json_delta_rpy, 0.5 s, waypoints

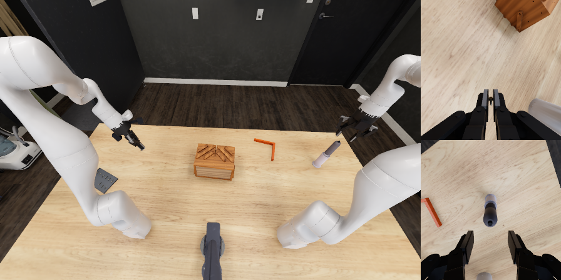R 439 -593 1030, 0 0 -100, -50 -87 0, 50. L 382 379 954, -13 -44 -89, -78 -50 37, 6. Camera -84 4 1581, 64 4 -77, 6 -100 0

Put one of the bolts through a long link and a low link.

{"right": {"position": {"x": 0.0, "y": 0.1, "z": 0.0}}, "left": {"position": {"x": 35.1, "y": -190.5, "z": 3.3}, "rotation": {"roll": -21.7, "pitch": -15.6, "yaw": -15.9}, "grip": 0.06}}
